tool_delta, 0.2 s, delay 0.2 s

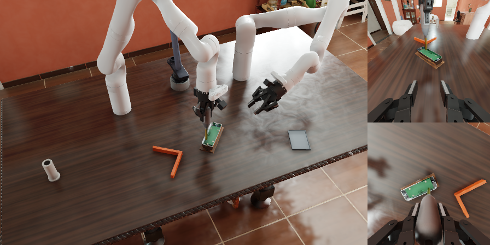R 51 955 1009, 1 100 -1, -72 0 -70, 35. L 274 1034 1133, -80 47 -38, -43 0 90, 45. Camera 1132, -3 70 71, 100 4 0

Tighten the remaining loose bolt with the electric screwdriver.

R498500506500500500490 L500500500
